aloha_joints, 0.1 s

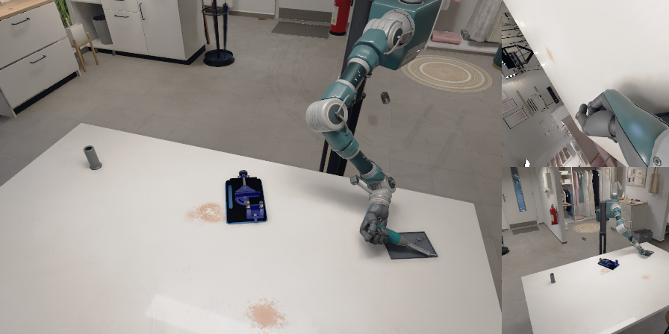R joints 10 66 -63 92 -23 -84 -69, 390 -553 96, 66 -68 33, -9 -51 -86, 0, tips 35 65 102, 21 40 65, 6 36 69, -9 30 66, -21 29 65. Torso joints 765. Base. Camera 549 -1209 886, -55 51 -66, 68 73 0
[0.167, 1.149, -1.097, 1.611, -0.406, -1.468, -1.207, 0.00, 0.035, 0.065, 0.102, 0.021, 0.040, 0.065, 0.006, 0.036, 0.069, -0.009, 0.030, 0.066, -0.021, 0.029, 0.065, 0.765, 0.000, 0.000, 0.000]

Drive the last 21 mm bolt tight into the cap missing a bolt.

[0.169, 1.148, -1.096, 1.613, -0.401, -1.466, -1.211, 0.00, 0.035, 0.065, 0.101, 0.019, 0.046, 0.057, 0.005, 0.042, 0.055, -0.010, 0.043, 0.052, -0.021, 0.039, 0.048, 0.765, 0.000, 0.000, 0.000]
